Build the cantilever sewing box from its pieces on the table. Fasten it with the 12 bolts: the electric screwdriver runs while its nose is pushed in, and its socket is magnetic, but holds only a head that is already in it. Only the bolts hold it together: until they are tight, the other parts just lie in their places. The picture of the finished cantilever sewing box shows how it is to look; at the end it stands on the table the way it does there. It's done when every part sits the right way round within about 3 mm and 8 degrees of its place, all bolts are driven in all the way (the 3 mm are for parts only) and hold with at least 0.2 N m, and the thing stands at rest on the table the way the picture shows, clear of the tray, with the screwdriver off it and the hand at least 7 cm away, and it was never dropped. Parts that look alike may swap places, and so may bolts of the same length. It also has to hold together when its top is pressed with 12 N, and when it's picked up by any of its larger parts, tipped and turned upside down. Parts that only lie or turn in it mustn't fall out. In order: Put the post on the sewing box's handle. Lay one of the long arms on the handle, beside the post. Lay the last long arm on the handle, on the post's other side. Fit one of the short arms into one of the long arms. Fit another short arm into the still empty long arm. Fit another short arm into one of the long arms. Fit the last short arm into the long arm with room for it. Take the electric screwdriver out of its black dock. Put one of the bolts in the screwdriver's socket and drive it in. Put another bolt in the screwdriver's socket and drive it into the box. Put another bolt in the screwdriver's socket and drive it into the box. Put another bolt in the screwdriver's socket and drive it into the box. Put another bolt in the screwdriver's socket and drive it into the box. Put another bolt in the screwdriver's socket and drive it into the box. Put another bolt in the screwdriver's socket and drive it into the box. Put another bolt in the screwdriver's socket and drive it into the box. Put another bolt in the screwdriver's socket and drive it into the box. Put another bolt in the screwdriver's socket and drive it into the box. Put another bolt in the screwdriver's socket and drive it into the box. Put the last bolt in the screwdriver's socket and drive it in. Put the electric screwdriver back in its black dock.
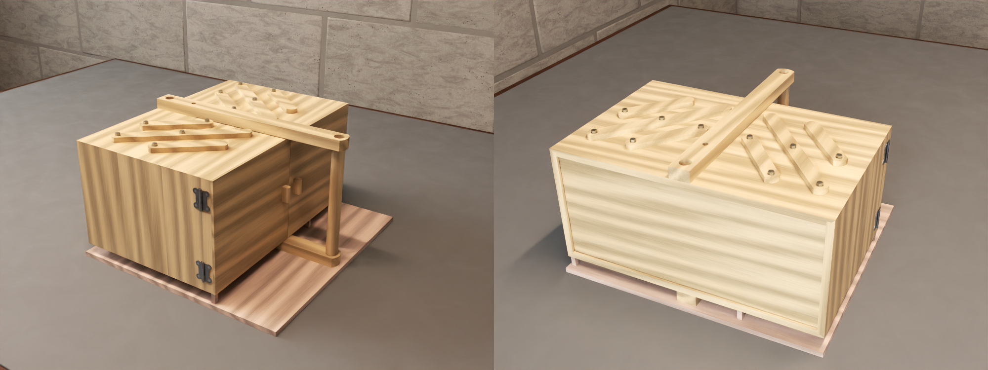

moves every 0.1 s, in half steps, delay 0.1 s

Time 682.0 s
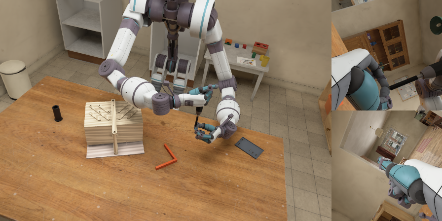C541 R570675499565490575575495434000t585617599i531551584m507548579e443704561 L557728482405469510509503600000t524450632i528434635m509445583e631749615

hold
hold
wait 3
L500498500503500495500
R501498502 L502498501507500488500
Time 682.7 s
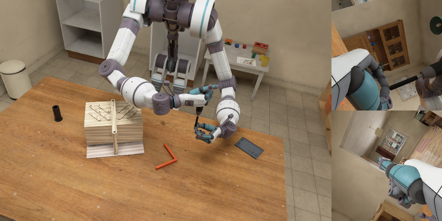C541 R570675499565490575575496434000t585617599i531551584m507548579e443704560 L557728482405469510509503600000t524450632i528434635m509445583e631749615

L504498501513500479500
L505498503514500477500
R502498499500508500500e489502505 L502498501513500479500
R509498495500522500500 L502500501509500483500
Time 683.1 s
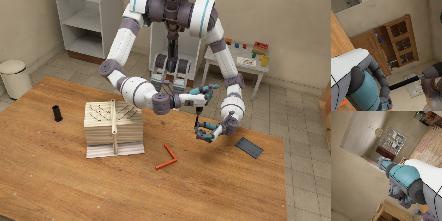C541 R570675499565490575575495434000t585617599i531551584m507548578e443704561 L558729482402480508509494599000t524450632i528434635m509445583e642742614

R512500492500534500500e461516524 L501498502507500488500e547462490
R514500490500540500500
R513498488498542501500
R513500488498544501500
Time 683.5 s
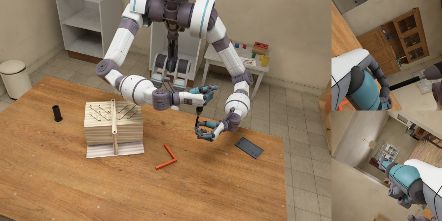C541 R573675496579490561561496421000t585617599i531551584m507548578e437707564 L558729482401488507508488599000t524450632i528434635m509445583e652735612

R510498491500536500500m501501495e464492511
R505498496500520500500
hold
hold
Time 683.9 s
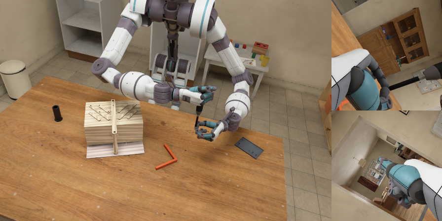C541 R575675493591490541541495409000t585617599i531551584m507548578e431707567 L558729482401488507508489599000t524450632i528434635m509445583e652735612

hold
hold
hold
R502498499501504502500
R505500494501518502500
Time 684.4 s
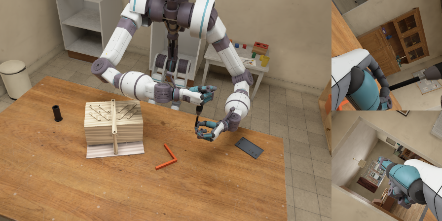C541 R576675493591490541540495409000t585617599i531551584m507548578e431707567 L558729482401488507508489599000t524450632i528434635m509445583e652735612

R509500489501532502500 L498498501
R507500483500540500500i501501496 L499498502
R507498481500542500500 L499498502499500498500
R507500481500542500500e473376454
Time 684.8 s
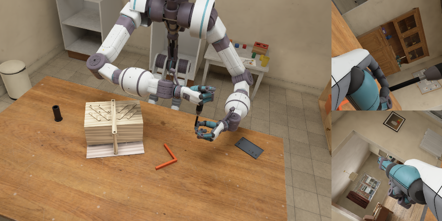C541 R577675490597490520520495402000t585617599i532551584m507547578e425700565 L558729483401488507508489599000t524450632i528434635m509445583e652735612

R505500482500542500500m500501495
R505506482501542502500 L502502499502500499500
R502500479501542502500i500501496 L502500499
R502500479501542502500
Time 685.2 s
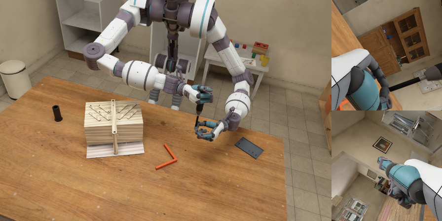C541 R578675485599489491491495401000t585617599i532551584m507547577e423680557 L558729482401489507508488599000t524450632i528434635m509445583e652734612

R500502481501542502500
R499500482501542502500e544490478
R497500484501536502500
R501498496501508502500
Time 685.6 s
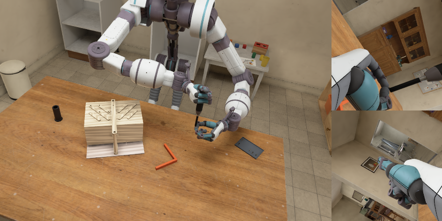C541 R577675479593489464463496407000t585617599i532550583m507547577e429676553 L558729482401489507508488599000t524450632i528434635m509445583e652734612

R502500508501482502500 L500498500501500498500
R497498505501480502500 L498496499503500495500
R496500499 L498498501502500493500
R499498498 L501498502502500493500
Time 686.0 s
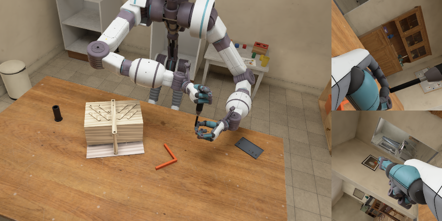C541 R578675480595490470469496405000t585617599i532550583m507547577e429675553 L558729482401491507508487599000t524450632i528434635m509445583e654733612

R502494499 Lt502498500
R501486502498500501500
R498482501e499486496
R498478501
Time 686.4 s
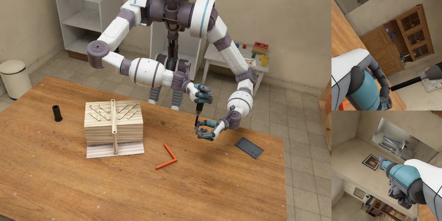C541 R578674480595490470469495405000t585617599i532550583m507547577e428674553 L558729482400493507508486599000t524450633i528434635m509445583e657730611

R502476499 Li501503498
R502484501
hold
hold
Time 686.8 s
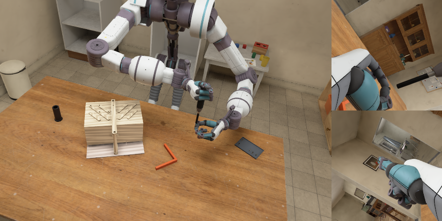C541 R578671480595490470469495405000t585617599i532550583m507547577e428671552 L558729482400493507508486599000t524450633i528434635m509445583e657730611

L500500500
hold
hold
hold
R500498500
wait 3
R501498502501494502500
R500500508501482502500 L500500500497500505500
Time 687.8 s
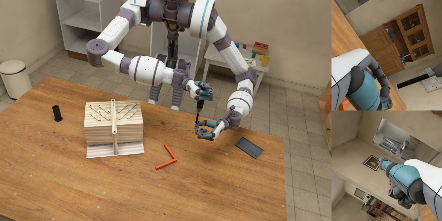C541 R578670480595490470469495405000t585617599i532550583m507547577e428671552 L558729482400493507508486599000t525450633i528434635m509445583e657730611

R500500513501470502500e472500513 L498500499493500511500
R497502518501464502500e469512516 L496504499489500518500
R495500518501462502500i500501496m500502495e472526519 L493502498486500523500
R493502519500462500500e478544524 L495504497485500527500
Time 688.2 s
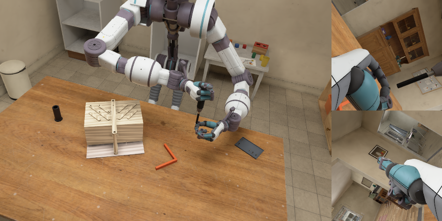C541 R578670483599490487486495401000t585617599i532550583m507547577e424673554 L558729482401487507508491599000t525450633i528434635m509445583e649737613

R493500519500462500500 L495498497487502525500
R493502519501462502500 L498502499491502517500
R493502517501462502500 L498502499493500512500
R492504515501464502500i501501496
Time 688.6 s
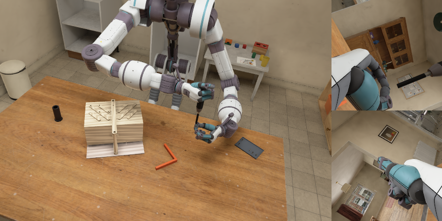C541 R577671488599489513512496401000t585617599i531550583m507547576e421685560 L557729482405472510510501600000t525450633i528434635m509445583e633748614

R490504514500464500500
R488500514500462500500
R488502514500462500500m500502495
R487498512500464500500i500501496
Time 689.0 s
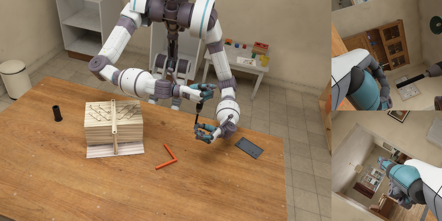C541 R575672492592490537537496407000t585617599i532550583m507547576e429704566 L557729482405469510509503600000t525450633i528434635m509445583e630750614

R486500510500464500500
R484500509498462501500
R485502511498462501500
R486502509498462501500
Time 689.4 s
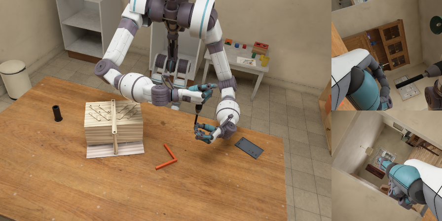C541 R572672495580489559559496420000t585617599i532550583m507546576e437707564 L557729482405469510509503600000t525450633i528434635m509445583e630750614

R488500508500468500500
R493498504500480500500
hold
hold
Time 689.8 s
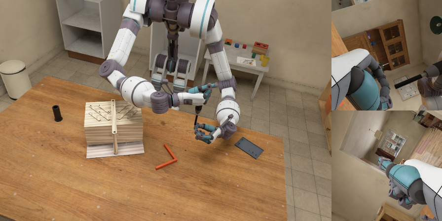C541 R569672497566488574575496433000t585617599i532550583m507546576e443705561 L557729482405469510509503600000t525450633i528434635m509445583e630750614

hold
R501498502496500501500
hold
hold
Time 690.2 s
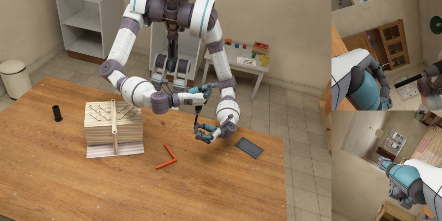C541 R568672497565489575575496434000t585617599i532550583m507546576e444705561 L557729482405469510509503600000t525450633i528434635m509445583e630750614

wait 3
R500500500
R500508500
R501516502
R501516502498500501500
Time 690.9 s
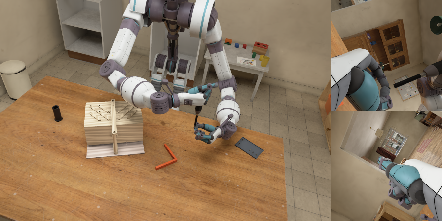C541 R568673497565489575575495434000t585617599i532550583m507546576e444705561 L557729482405469510509503600000t525450633i528434635m509445583e630750614

R501508502
R501502502 L500498500
R502502501
R505502503
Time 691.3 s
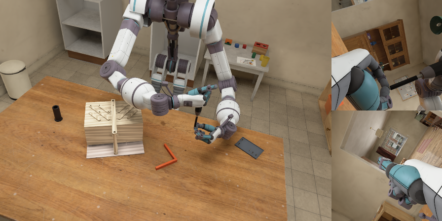C541 R569675498565489575575495434000t585617599i532550583m507546576e444707561 L557729482405469510509503600000t525450633i528434635m509445583e630750614

R506500505
R506500505e499494498
R505500503
hold
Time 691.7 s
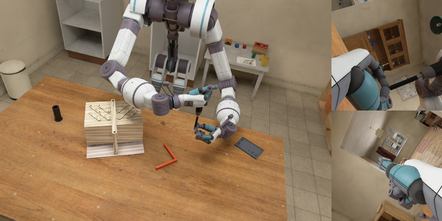C541 R570675498565490575575495434000t585617599i532550583m507546576e444707561 L557729482405469510509503600000t524450633i528434635m509445583e630750614

R502500501
hold
hold
hold
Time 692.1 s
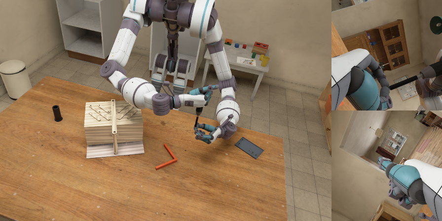C541 R570675498565490575575495434000t585617599i532550583m507546576e444706561 L557729482405469510509503600000t524450633i528434635m509445583e630749614

hold
L500498500501500498500
L501498502505500490500
R498500501 L503498503511500482500e570460497
L505498503514500477500
R500500500500504500500 L504496501514500477500
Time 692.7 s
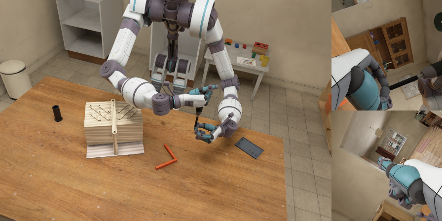C541 R570675498565490575575495434000t585617599i532550583m507546576e444706561 L557729482404475509510498600000t524450633i528434635m509445583e637746614

R505498496500518500500 L502496501511500482500
R510500491499532498500 L501498502507500488500
R512500490498540499500e461522529 L501498502504500493500
R514498490498542501500
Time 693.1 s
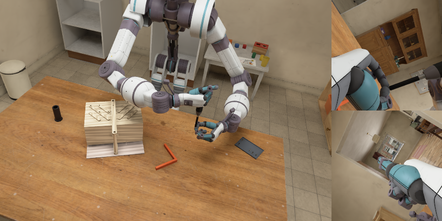C541 R571676497573490567567495426000t585617599i532550582m507546576e441709564 L558729482401487507509489599000t524450633i528434635m509445583e650736612

R515498487500542500500
R513502488500538500500
R506500492500524500500 L500500500
R501500498500510500500i500501496
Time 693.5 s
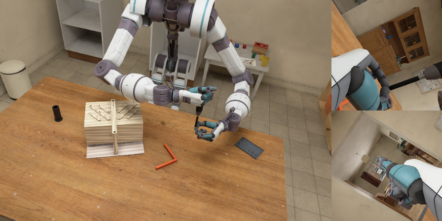C541 R575675493589490545545495411000t585617599i532550582m507546575e434710568 L558729482401488507509488599000t524450633i528434635m509445583e652735612

hold
hold
hold
hold
R502500499500504500500
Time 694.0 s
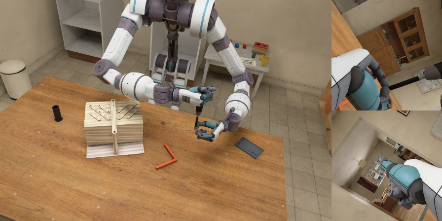C541 R575675493591490541541495409000t585617599i531549582m507546575e433710568 L558729482401488507509488599000t524450633i528434635m509445583e652735612

R506500494500518500500e478480496
R511498488500532500500
R510496486500540500500
R510498486500542500500e450378455 L498498501499500498500
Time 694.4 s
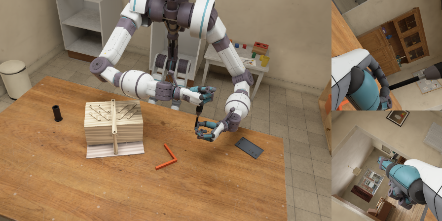C541 R577675490596490527527495404000t585617599i531549582m507546575e429706567 L558729482401488507509488599000t524449633i528434635m509445583e652735612

R507498483499542498500i501501496m500502495e467362447
R504504480500542500500
R502502480501542502500
R502502480501542502500i500501496
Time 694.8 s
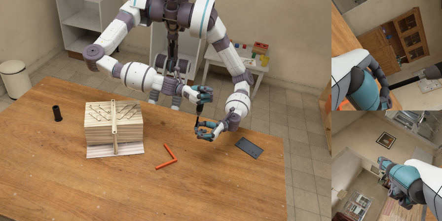C541 R578675485599489498498494400000t585617599i532549582m507546575e422683558 L558729482401489507509489599000t524450633i528434635m509445583e652734612

R500500479501542502500e531478478 L501498502
R500502479501542502500
R500502479501542502500
R501500483499534502500
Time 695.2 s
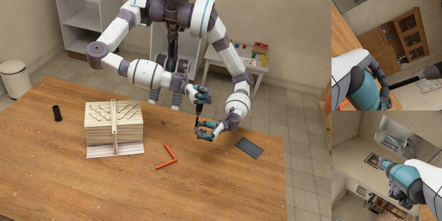C541 R577675480595489470469495405000t585617599i532549582m507546575e427676554 L558729482401489507509488599000t524450633i528434635m509445583e652734612

R501502498501506502500 L502496499501500498500
R501500510500482500500
R497498509500480500500 L498498501501500496500i500503498
R497500503 L498502501503500495500
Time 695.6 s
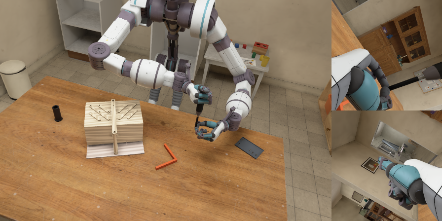C541 R578676479594490468467494406000t585617599i532549582m507546575e430676553 L558729482401490507509488599000t524450633i528434635m509445583e654733611

R499496498 L502500499503500495500
R504492499 L504500501503500495500
R502488501
R501482502i501501496 Lm500500499
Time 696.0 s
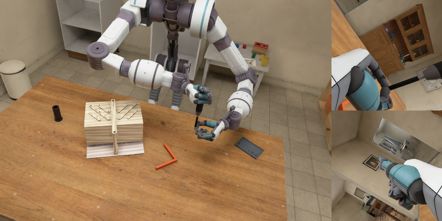C541 R578675479595489470469495405000t585617599i531549581m507546574e428676553 L558729482400493507508486599000t525450633i528434635m509445583e657730610

R498474501m501502495
R500472500 L498500501
Lt499497498
Ri500501496 Li500502499m500499499
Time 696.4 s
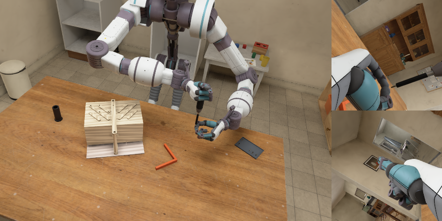C541 R577670479595489470469494405000t585617599i532549581m507545574e428674553 L558729482400493507508486599000t525450633i528435634m509445582e657730610

R500500500 Lm500499498
Lm500499498
Lm500500498
hold
L500500500m500500499
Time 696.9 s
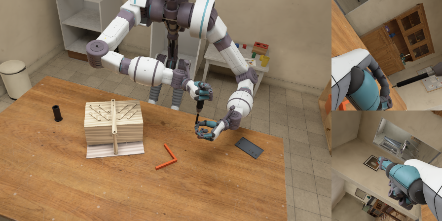C541 R577670479595489470469494405000t585617599i532549581m507545574e428673552 L558729482400493507508486599000t525449633i528435634m509444579e657730610

hold
hold
hold
hold
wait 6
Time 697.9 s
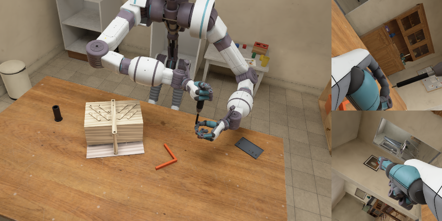C541 R577670479595489470469494405000t585617599i532549581m507545574e428673552 L558729482400493507508486599000t525449633i528435634m509444579e657730610

hold
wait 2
R496494501502500501500
R489490499
R470486499503496497500e472492511
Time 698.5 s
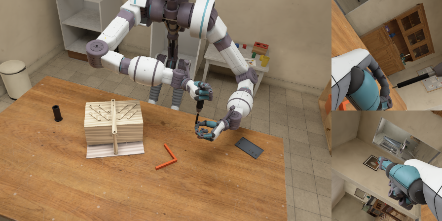C541 R577670479595489470469495405000t585617599i532549581m507545574e428673552 L558729482400493507508486599000t525449633i528435634m509444579e657730610

R450488501502494493500e455504522
R425490500503492489500e435514539
R408490501505490488500 L496498501
R396494503504490486500 L487498504499502496500t500499499i500501500m500501504
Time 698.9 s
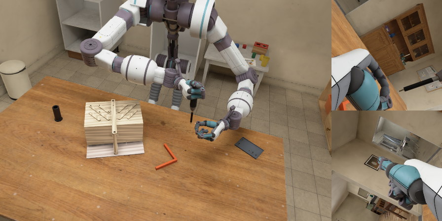C541 R566668479595484474473499404000t585617599i532549581m507545574e419674557 L558729482400493507508486599000t525449633i528435634m509444579e657730610

R394500508504490486500e419542569 L471502507495504491500t500502500i500497501m500502509
R394504509503490489500 L451500511491506486500t499504500i499494501m500500510
R395500511501490491500e427546577 L431498513490510480500m500500509
R393504514500492492500e435554583 L411496517487512472500m500500506
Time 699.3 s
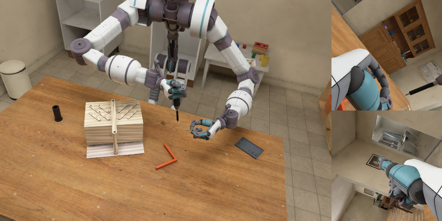C541 R544667481595476479480504402000t585617599i532549581m507545574e403682571 L551729484401501510510489599000t524452633i528431635m509446588e658728607

R393510514498494492500e445560588 L401498520486514469500t500501500m500500503
R397508513496494495500 L400496520484514469500m500500502
R404512515497494497500m500502495 L402500522487514471500e508442410
R415512516497494497500i500501496e487586588 L412500521487512472500e495460422
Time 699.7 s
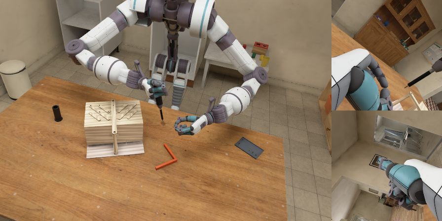C541 R523668484594471484484504401000t585617599i532548581m507545574e391693588 L531730488404523519519496598000t524453633i527429635m509446593e663717591

R426508517 L424500517488510474500
R431504515498496499500 L431498513489510476500
R434504516e543618579 L431500513489510478500
R429512515498496501500i501501496e553616578 L429498513489510478500
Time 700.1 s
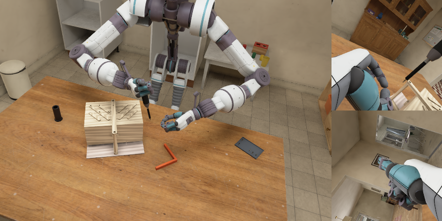C541 R507670487594470487488502401000t585617599i531548581m507545573e390709605 L515731492412540523526500597000t524453633i527429635m509446593e660711577

R426510517e544586568 L425496515489508478500
R418506525494496502500e529560567 L415494516488510474500
R409514532495496504500 L400500522487512471500
R400514537495494504500e501530565 L389496521484514467500
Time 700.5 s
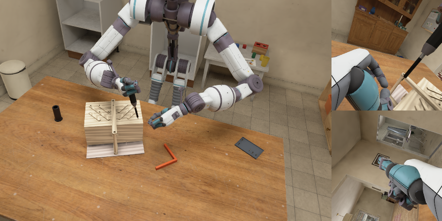C541 R491673492595471490490501401000t585617599i532548580m507545573e398727619 L499731495422556526533502594000t524453633i527429635m509446593e649717569

R400510537495494506500i500501496 L387496522484514467500
R401510539496492507500 L390498523484516467500
R402508543497492509500 L392500525484516467500
R405510546497492511500e472488552 L391500525484514467500
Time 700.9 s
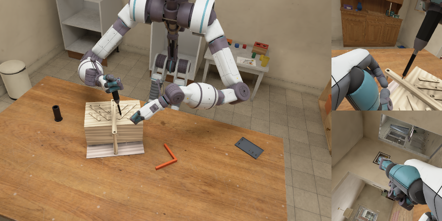C541 R470676500596474494493498400000t585617599i532548580m507545573e396732632 L477732499439575526544504590000t524453633i527429635m509446593e627723555

R408510547497492511500e468480547 L389500528484514467500
R405508546498490513500 L390500530484514467500
R405506546498490513500e462470541 L392502531484514467500
R413510543498490513500 L401504526484512469500
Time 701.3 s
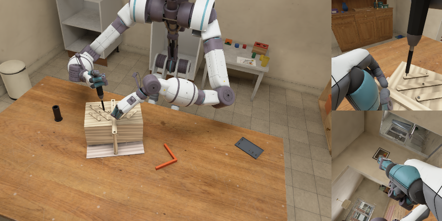C541 R451678510598482500499496400000t585617599i532548580m507545573e391729643 L455733505461589522553503585000t524453633i527429635m509446593e602722542

R429514541498492513500 L415504522486512475500e392470460
R451518530499492511500 L438502515490508482500
R470518520499494509500 L459500510494506487500
R488516508e494496506 L481500506
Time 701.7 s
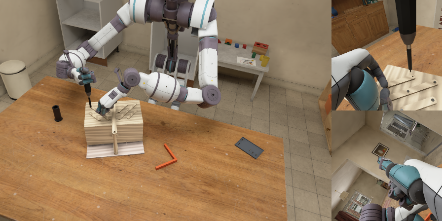C541 R437682518599489505504496400000t585617599i532548580m507545573e385724651 L440734509477596516559500580000t524453633i527429635m509446593e580717534

R496512501
hold
hold
hold
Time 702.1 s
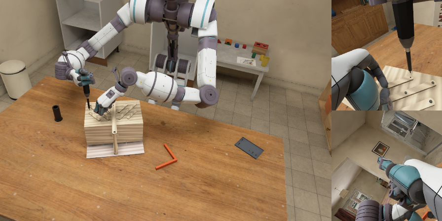C541 R436685518599490505505495400000t585617599i532548580m507545573e385724651 L438734509479597516560500580000t524453633i527429635m509446593e576716533

hold
L500500500
hold
hold
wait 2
